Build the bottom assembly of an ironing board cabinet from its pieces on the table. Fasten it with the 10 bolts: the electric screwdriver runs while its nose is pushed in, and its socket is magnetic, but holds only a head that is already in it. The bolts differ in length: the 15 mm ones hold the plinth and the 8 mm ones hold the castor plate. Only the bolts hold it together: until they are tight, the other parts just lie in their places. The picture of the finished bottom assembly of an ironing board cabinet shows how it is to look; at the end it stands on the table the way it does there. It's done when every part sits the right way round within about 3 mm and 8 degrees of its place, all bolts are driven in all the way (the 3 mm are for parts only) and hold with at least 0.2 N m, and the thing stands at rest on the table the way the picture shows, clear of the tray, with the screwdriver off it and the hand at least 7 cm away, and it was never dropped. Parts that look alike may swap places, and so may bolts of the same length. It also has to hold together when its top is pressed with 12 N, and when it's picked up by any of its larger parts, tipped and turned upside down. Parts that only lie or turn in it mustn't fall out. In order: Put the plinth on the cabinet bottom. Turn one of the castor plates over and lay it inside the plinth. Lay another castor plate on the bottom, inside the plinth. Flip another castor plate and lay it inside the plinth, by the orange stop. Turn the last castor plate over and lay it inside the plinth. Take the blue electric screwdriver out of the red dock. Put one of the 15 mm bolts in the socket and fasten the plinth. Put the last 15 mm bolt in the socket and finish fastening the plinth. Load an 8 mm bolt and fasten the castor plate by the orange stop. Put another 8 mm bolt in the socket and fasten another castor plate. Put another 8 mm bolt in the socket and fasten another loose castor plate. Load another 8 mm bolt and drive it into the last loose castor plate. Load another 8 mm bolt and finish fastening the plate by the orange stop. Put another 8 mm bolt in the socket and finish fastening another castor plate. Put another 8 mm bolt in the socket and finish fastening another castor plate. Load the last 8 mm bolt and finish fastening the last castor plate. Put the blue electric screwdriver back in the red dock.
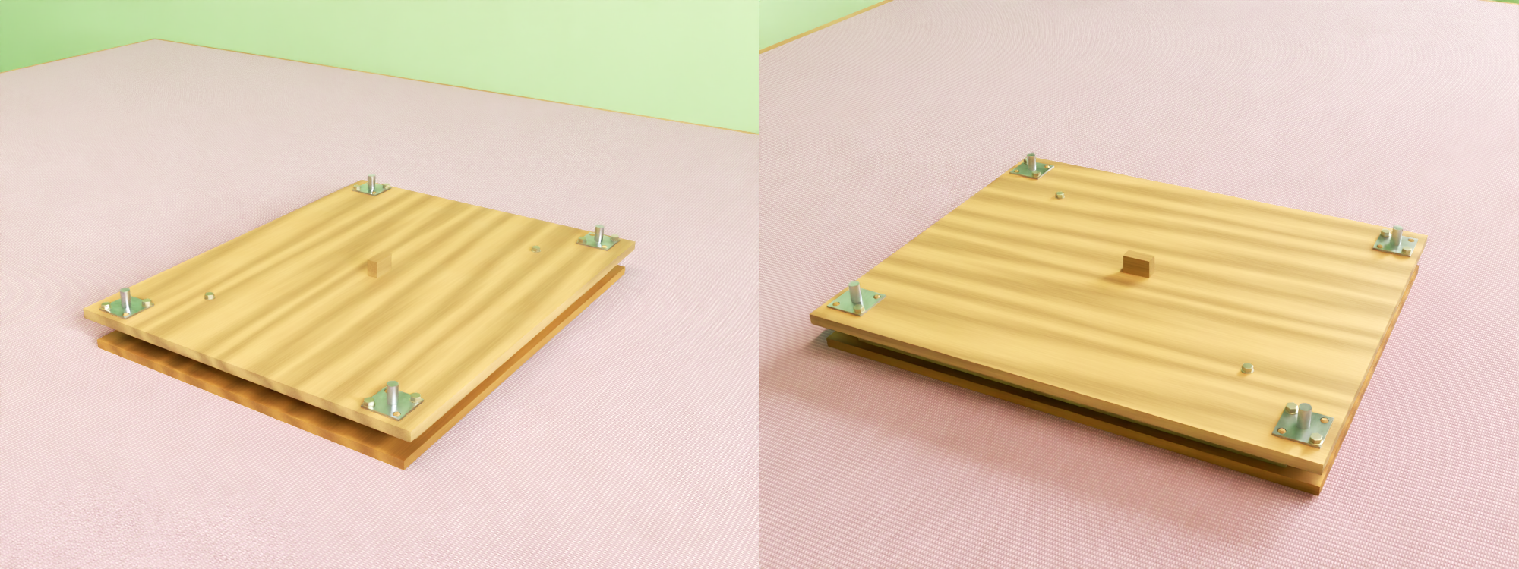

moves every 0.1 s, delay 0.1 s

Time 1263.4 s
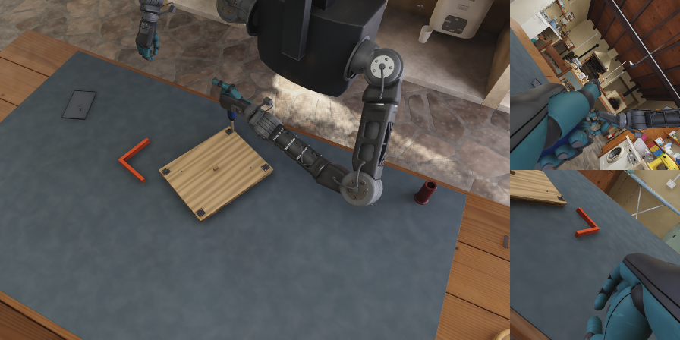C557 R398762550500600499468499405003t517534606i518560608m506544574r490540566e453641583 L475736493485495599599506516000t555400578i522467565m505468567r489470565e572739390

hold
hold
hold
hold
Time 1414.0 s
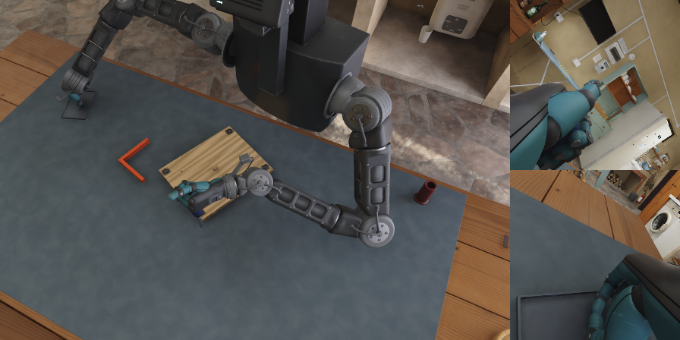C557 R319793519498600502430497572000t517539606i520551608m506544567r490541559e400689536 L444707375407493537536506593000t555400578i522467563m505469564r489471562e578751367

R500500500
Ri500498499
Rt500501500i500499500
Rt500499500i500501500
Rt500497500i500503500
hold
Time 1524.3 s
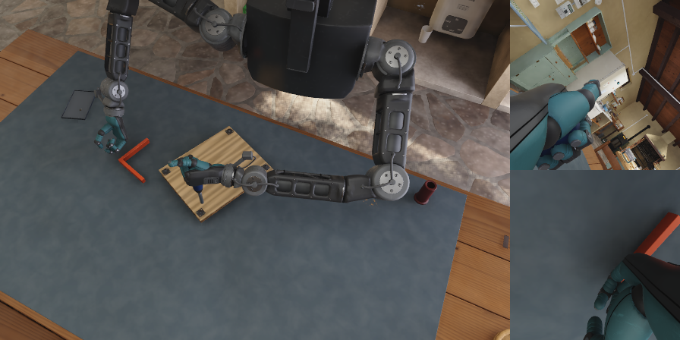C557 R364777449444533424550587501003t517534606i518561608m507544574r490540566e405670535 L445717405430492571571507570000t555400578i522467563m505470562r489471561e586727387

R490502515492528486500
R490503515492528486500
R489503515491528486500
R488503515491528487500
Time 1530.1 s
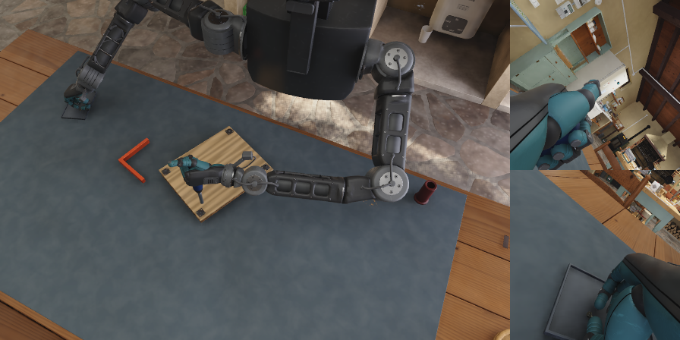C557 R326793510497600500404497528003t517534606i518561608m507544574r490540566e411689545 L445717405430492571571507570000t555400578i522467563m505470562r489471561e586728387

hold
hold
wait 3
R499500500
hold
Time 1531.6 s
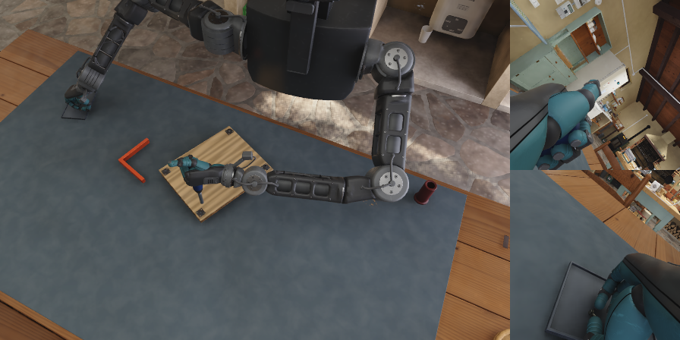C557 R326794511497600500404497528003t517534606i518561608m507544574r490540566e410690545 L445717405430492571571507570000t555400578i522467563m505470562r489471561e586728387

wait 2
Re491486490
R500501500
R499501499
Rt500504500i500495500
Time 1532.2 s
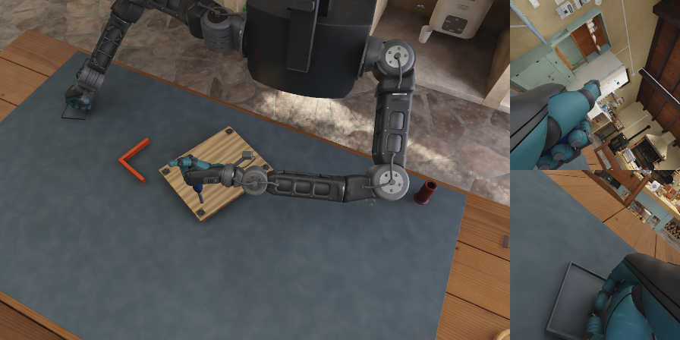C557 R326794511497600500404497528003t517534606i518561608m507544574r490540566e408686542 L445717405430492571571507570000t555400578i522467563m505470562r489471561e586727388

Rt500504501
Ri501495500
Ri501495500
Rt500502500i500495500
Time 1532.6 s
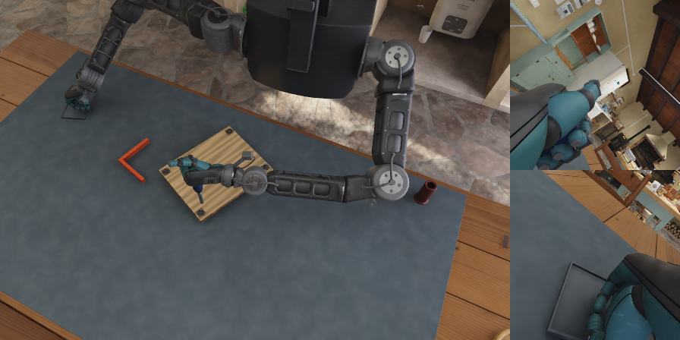C557 R326794510497600500404497528000t517537607i519556608m507544574r490540566e408686542 L445717405430492571571507570000t555400578i522467563m505470562r489471561e586727388

Ri500496500
hold
R500500500t500501499i500498499m500500499r500500499
Rm500500497r500500498
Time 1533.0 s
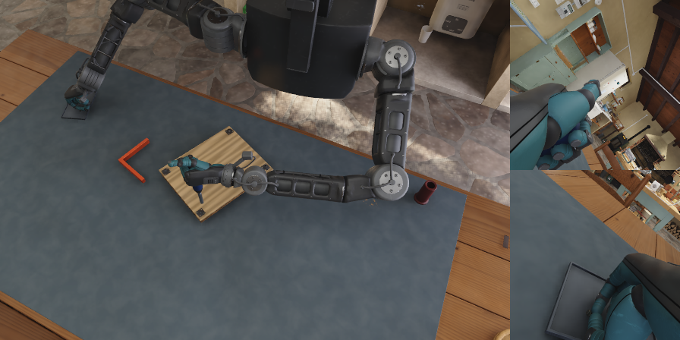C557 R326794511497600500404497528000t517539607i519552608m507544574r490540566e408686542 L445717405430492571571508570000t555400578i522467563m505470562r489471561e586727388

Rt500502499r500500497
Rm500500497
Rr500501498
hold
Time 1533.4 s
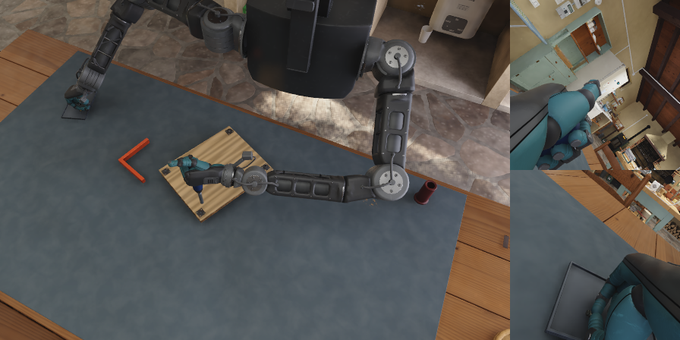C557 R326794511497600500404497528000t517539606i519551608m507544571r490540563e408686542 L445717405430492571571507570000t555400578i522467563m505470562r489471561e586727388

Rm500500499r500501499
hold
Re489482484
hold
R500500500500498500500
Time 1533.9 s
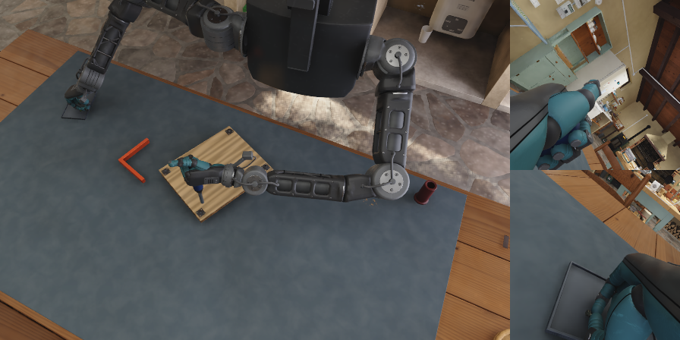C557 R326793511497600501404497528000t517539606i519551608m507544570r490541562e407684540 L446717405430492571571507570000t555400578i522467563m505470562r489471561e586727388

R500500500500495500500
R501500501500489500500
R499500500500484500500
R499500500500481500500t501502499
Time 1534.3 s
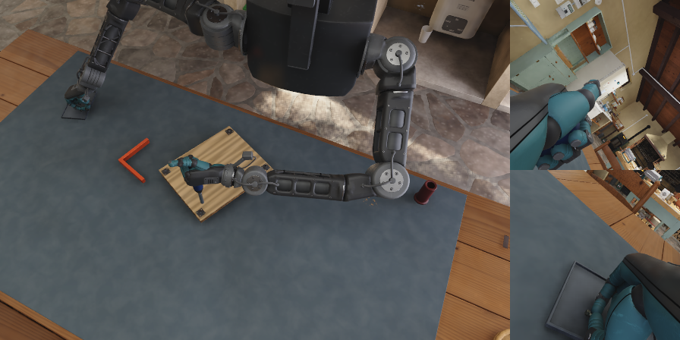C557 R326794511497600500402497518000t517539606i519551607m507544569r490541562e406681539 L445718405431492571571507570000t555400578i522467563m505470562r489471561e586726389

R500500500500481500500
R500500501500480500500i500499499
R499499500500480500500
R499499500500481500500
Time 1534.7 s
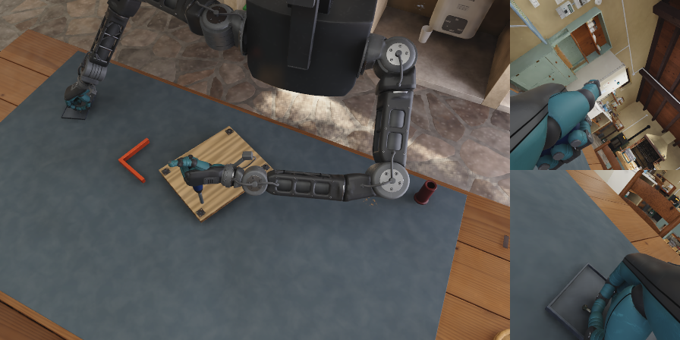C557 R326794511497600499401497489000t518540606i519550607m507544569r490541562e407680540 L445717405430492571571507570000t555400578i522467563m505470562r489471561e586726389

R499500499499481500500i500499500
R499500499499480500500
R499500500500480500500
R499500500500481500500
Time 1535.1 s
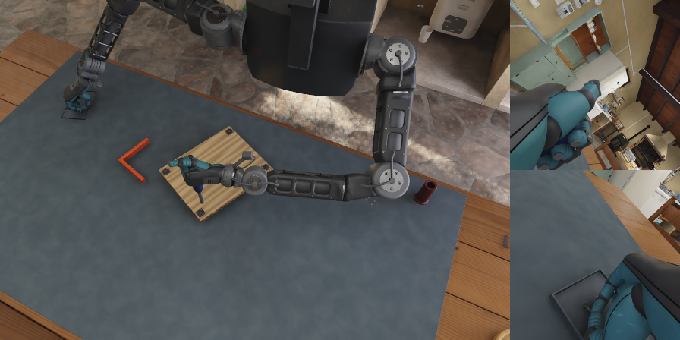C557 R325794510497600498408497462000t518540606i519550607m507544569r490541562e406680540 L445717405430492571571507570000t555400578i522467563m505470562r489471561e586726389

R500500500500481500500
R500500499500481500500
R500499499500480500500
R499499499500480500500
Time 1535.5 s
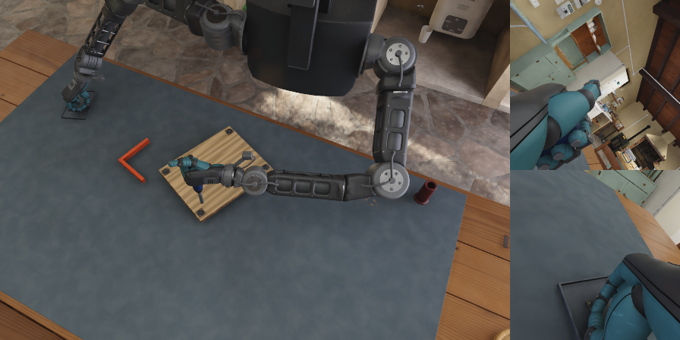C557 R325794510497600498422496438000t518540606i519550607m507544569r490541562e405681538 L445717405430492571571507570000t555400578i522467563m505470562r489471561e586726389

R499500500500481500500
R499500499499481500500
R500500499500481500500
R500499499500483499500e488504478
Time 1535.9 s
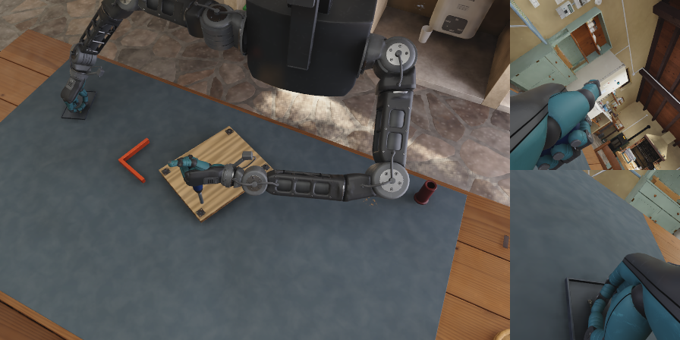C557 R325793510498600496442496418000t518540606i519550607m507544569r490541562e403685535 L445717405430492571571507570000t555400578i522467563m505470562r489471561e586726389

R499499500500487499500e483499467
R498499500500489500500
R500501499500490500500
R501501499500489500500
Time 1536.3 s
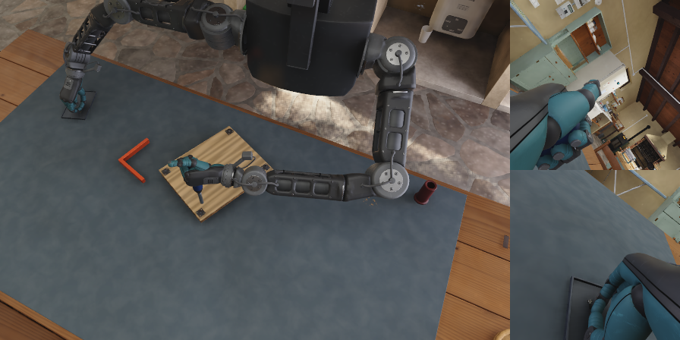C557 R325793510499600496459496409000t518540606i519550607m507544569r490541562e397686524 L445717405430492571571508570000t555400578i522467563m505470562r489471561e586726389

R500501500500488500500
R500501500500492500500
R500500499
hold
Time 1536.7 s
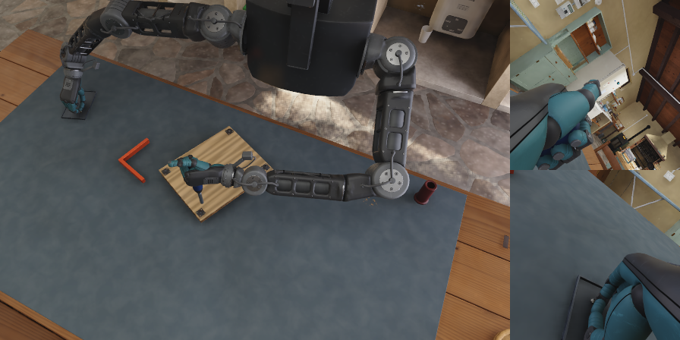C557 R325793510499600496471496404000t518540606i519550607m507544569r490541562e394690514 L445717405430492571571508570000t555400578i522467563m505470562r489471561e586726389

hold
hold
hold
Rt500500499i500501500m499500501r500500501
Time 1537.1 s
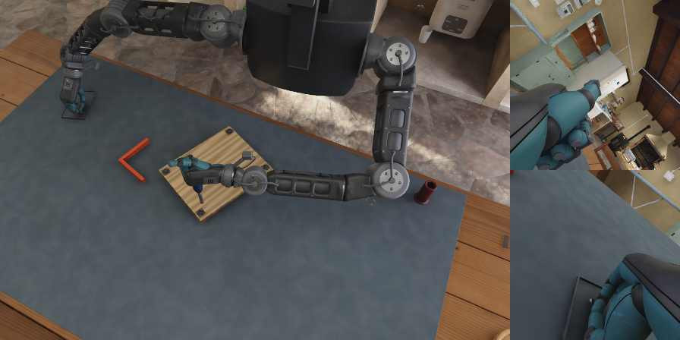C557 R325793510499600496471496404000t518540606i519550607m507544569r490541562e394690515 L445717405430492571571507570000t555400578i522467563m505470562r489471561e586726389

Rt500498500i500505500m499500502r500499503
Rt500496501i499507501r500499504
Ri499506501m500500502
Rm500500502
Rt499497500i499504500m500500502
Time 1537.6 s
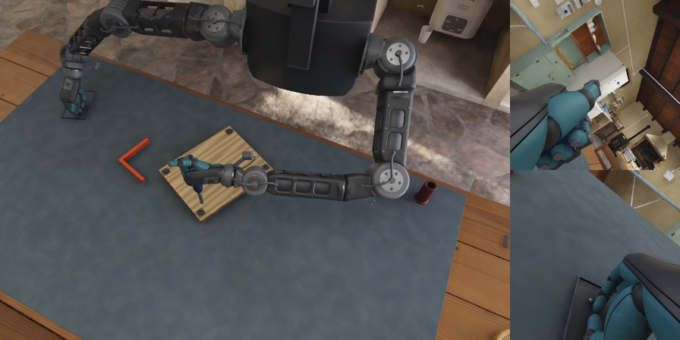C557 R325793510499600496471496404000t518536607i519557608m506544572r490540566e394690515 L445717405430492571571507570000t555400578i522467563m505470562r489471561e586726389

Rt500497500m500500502
hold
hold
hold
R499498500
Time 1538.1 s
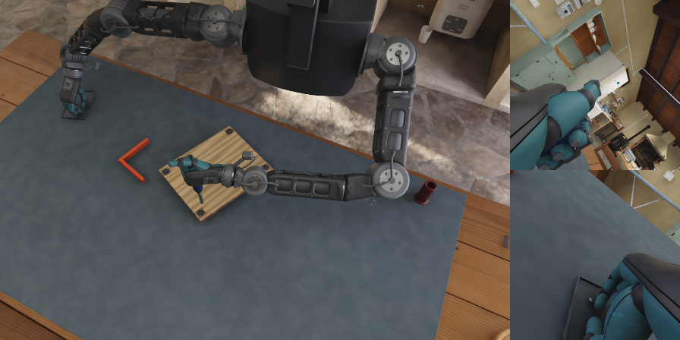C557 R325793510499600496471496404004t518533607i518561608m506544574r490540566e394690515 L445717405430492571571507570000t555400578i522467563m505470562r489471561e586726389

R499495500
R498493501
R498492501501500500500
R496491501503499499500
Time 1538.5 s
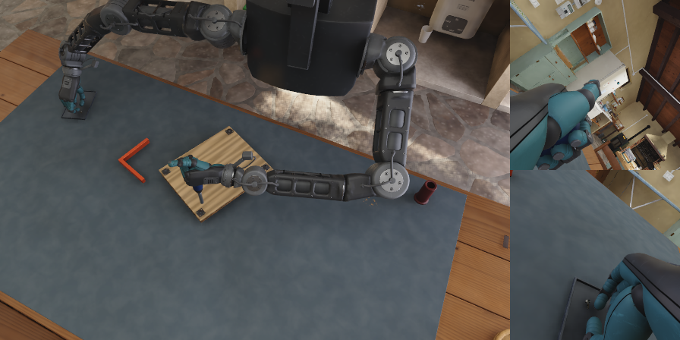C557 R325791510499600496471496404004t518533607i518561608m506544574r490540566e394689516 L445717405430492571571507570000t555400578i522467563m505470562r489471561e586726389

R494490502503500499500
hold
hold
R500500500
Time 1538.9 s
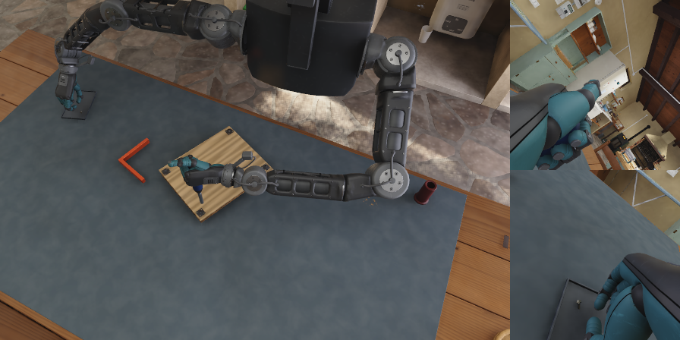C557 R323788511500600499471499404004t518533607i518561608m506544574r490540566e395687518 L445717405430492571571508570000t555400578i522467563m505470562r489471561e586726389

hold
hold
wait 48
R500500500500502500500 L501499501
R499500499500510499500e501490505 L505496508
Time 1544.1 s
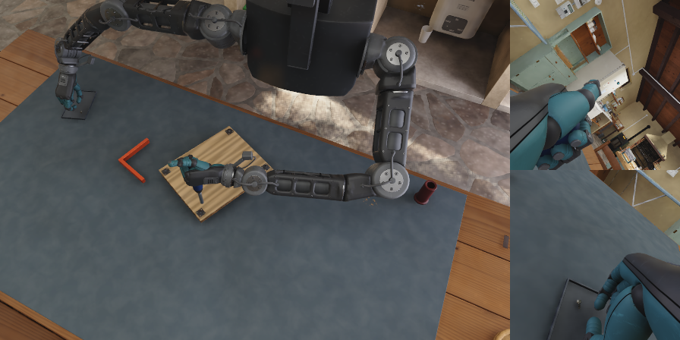C557 R323788511500600499471499404004t518533607i518561608m506544574r490540566e395687518 L445717405430492571571507570000t555400578i522467563m505470562r489471561e586726389

R498499498500519498500 L509493516
R498499498499527498500e505478514 L514489526500499500500
R498499498499531498500 L518487533e515519510
R500499498499532498500e507478514 L522484538500499501500e516522511
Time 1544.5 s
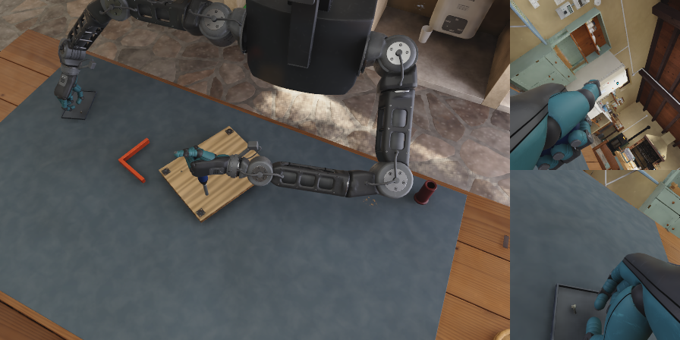C557 R322788510503600498444500417004t518533607i518561608m506544574r490540566e396681522 L450714413430492571570508571000t555400578i522467563m505470562r489471561e589728391

R501499498499531498500 L523486538
R502498500499532498500 L521482533500499501500
R502500498499532499500 L518489527
R505501499501532499500 L513492520
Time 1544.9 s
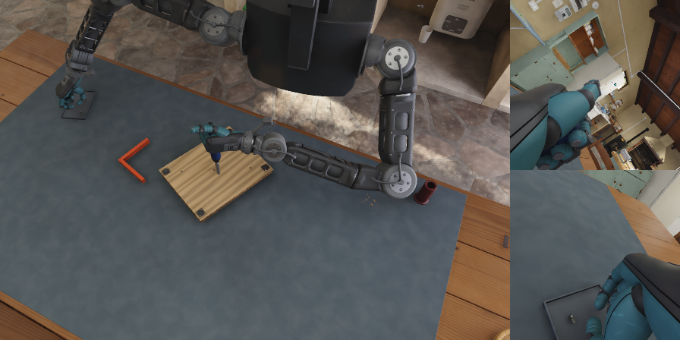C557 R323788509504600495413501451004t518533607i518561608m506544574r490540566e399673527 L459708427429491570569508572000t555400578i522467563m505470562r489471561e595736396

R507501499502531498500 L508495512
R508501498503531498500e506497510 L503498506499500500500e502502502
R508501498505529498500
R507501499504523499500
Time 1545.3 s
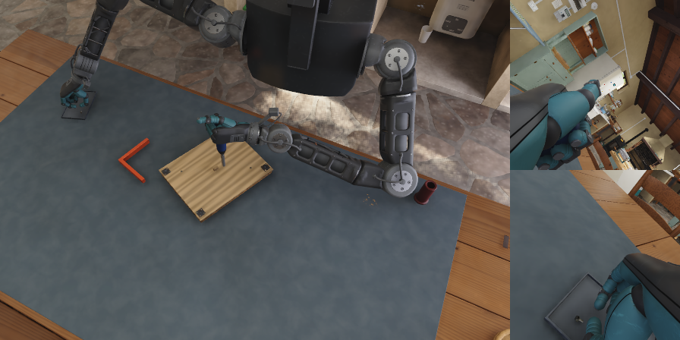C557 R326788509505600496400505494004t518533607i518561608m506544574r490540566e402670532 L462706432429490569569508572000t555400578i522467563m505470562r489471561e598739399

R506501500503515499500
R503500500502508500500
hold
hold
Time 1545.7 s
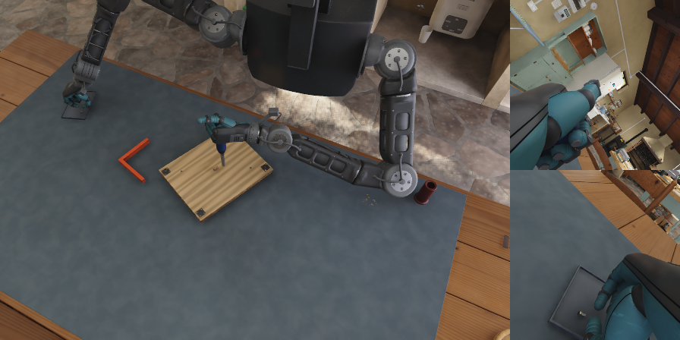C557 R328788509505600499401506514004t518533607i518561608m506544574r490540566e403670532 L462706432429490570569508572000t555400578i522467563m505470562r489471561e598739399

hold
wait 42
R500495500
R500488500
R500482500
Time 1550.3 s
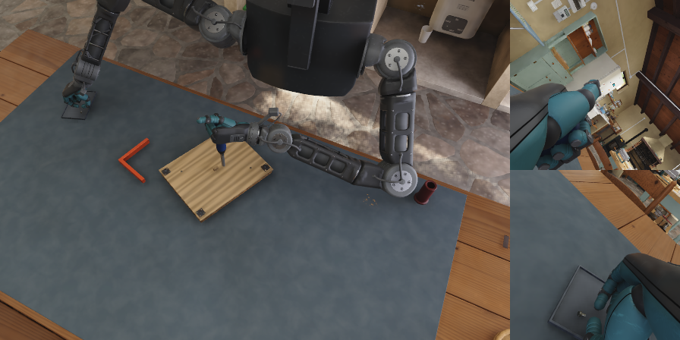C557 R328788509505600499401506514004t518533607i518561608m506544574r490540566e403669532 L462707432429490570569508572000t555400578i522467563m505470562r489471561e597739399

R500479499
R500482499
R500488500
R500494500
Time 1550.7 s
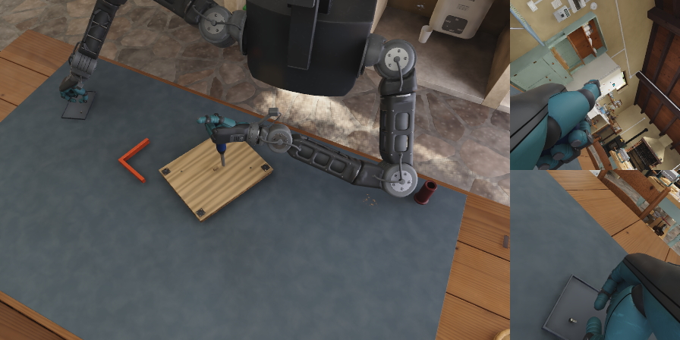C557 R328780509505600499401505514004t518533607i518561608m506544574r490540566e405664535 L462706432429490570569508572000t555400578i522467563m505470562r489471561e597739399

hold
hold
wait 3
B506499500
B517497501
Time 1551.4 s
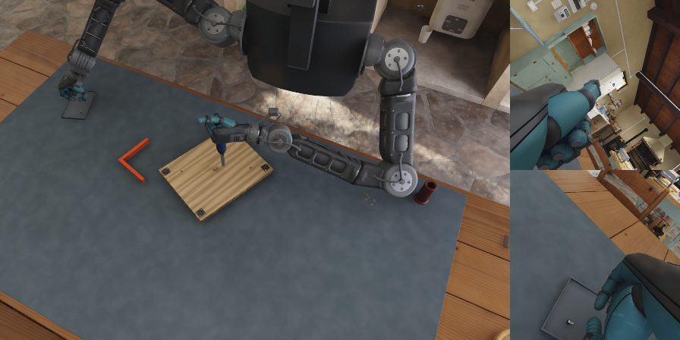C557 R328779509505600499401506514004t518533607i518561608m506544574r490540566e406663535 L462707432429490570569508572000t555400578i522467563m505470562r489471561e597739399

B532494501
B546492501
B556490501
B561489502
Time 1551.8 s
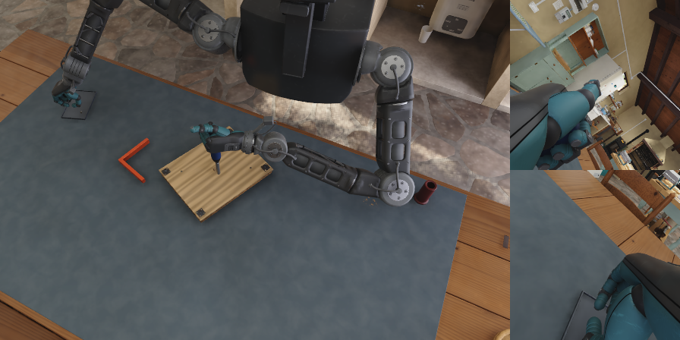C557 R323779498505600499401505513004t518533607i518561608m506544574r490540566e400663524 L457707422428490569569508572000t555400578i522467563m505470562r489471561e593740389

B562489502
B559490502
B552491502
B542493501
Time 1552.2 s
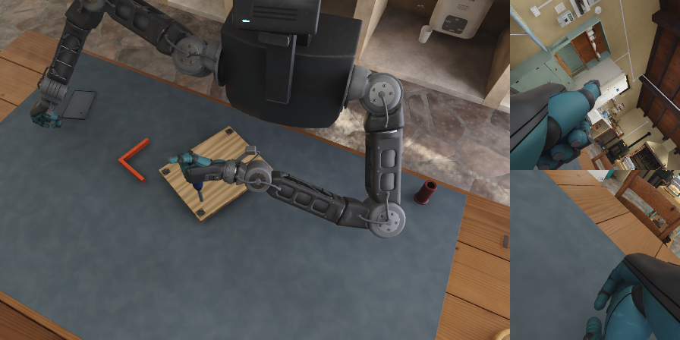C557 R311779473505600499401505513004t518533607i518561608m506544574r490540566e389663500 L446706398428490569568508572000t555400578i522467563m505470562r489471561e582739366

B528495501
R501500503 B513497500
hold
L501500503500499499500
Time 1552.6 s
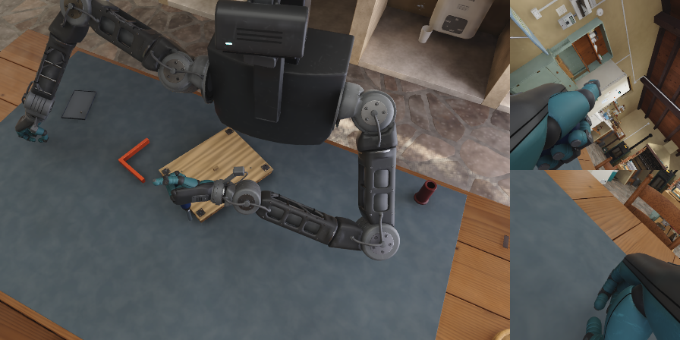C557 R305779460505600499401506513004t518533607i518561608m506544574r490540566e383663488 L440706385428491569568509572000t555400578i522467563m505470562r489471561e576739354

hold
hold
hold
hold
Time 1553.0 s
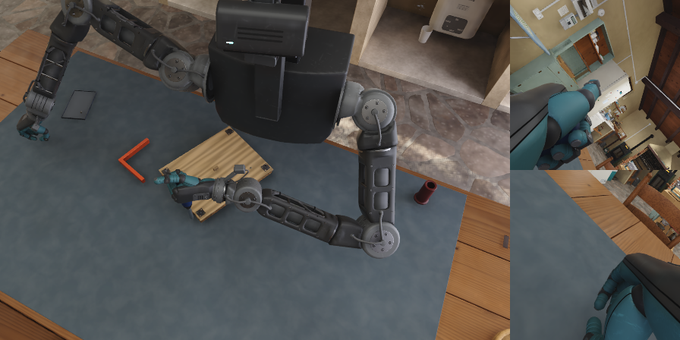C557 R306779461505600499401506513004t518533607i518561608m506544574r490540566e383663488 L440706386428491568568508573000t555400578i522467563m505470562r489471561e576740355

hold
hold
hold
hold
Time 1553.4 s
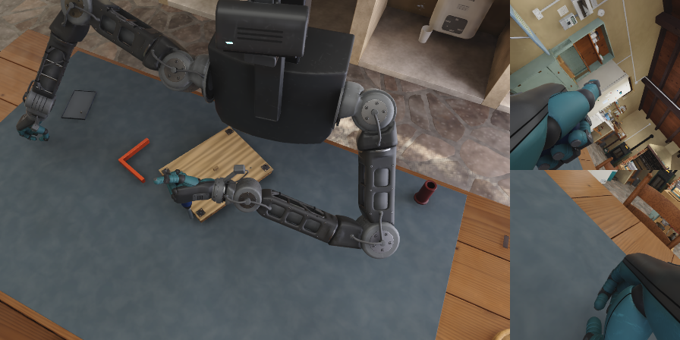C557 R306779461505600499401506513004t518533607i518561608m506544574r490540566e383663488 L440706386428491568568508573000t555400578i522467564m505470562r489471561e576740355

hold
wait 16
R501502502502492500500 L498500499500501500500
R502504505505483501500 L496501498500502501500
R504505508507475501500 L498500499499502500500
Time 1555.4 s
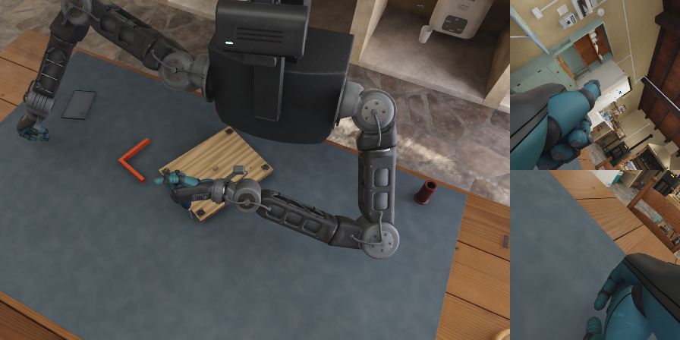C557 R306779462505600501400505505004t518533607i518561608m506544574r490540566e383663488 L440707386428490569568508572000t555400578i522467564m505470562r489471561e576740354

R506506510508471501500 L502498502498500499500
R506507511509469500500 L504498502499499498500
R506506510510469500500
R505505509510469500500 L500499500
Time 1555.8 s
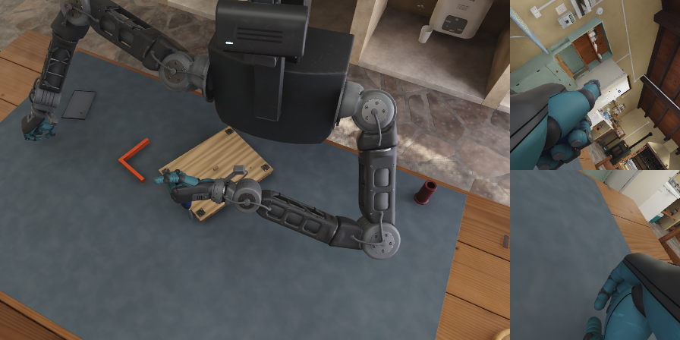C557 R308782467501599515406506465004t518533607i518561608m506544574r490540566e383662488 L441706386428491569569508572000t555400578i522467564m505470562r489471561e576739354

R506505509509469500500
R507507511509469499500
R507507511509469498500
R507506510509469498500
